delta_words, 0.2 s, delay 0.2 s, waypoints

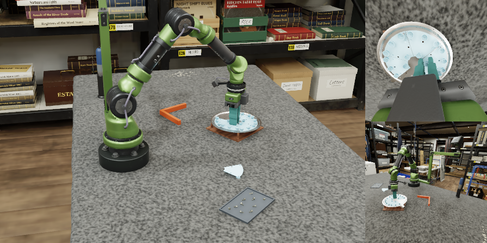R 202 720 1533, 1 100 0, -45 1 -89, 13. Camera 1534, 0 43 90, 100 -1 0

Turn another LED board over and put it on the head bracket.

R down 3 ccw 1 close 2
